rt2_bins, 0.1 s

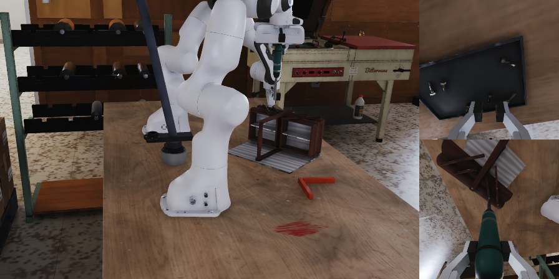R 451 130 403, 1 0 -100, -96 26 -1, 30. L 618 608 23, 0 0 -100, 28 96 0, 18. Camera -231 -1581 674, 22 91 -34, 98 -22 3

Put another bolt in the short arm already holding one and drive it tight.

0 128 128 128 128 128 128 254 128 128 127 128 128 128 212
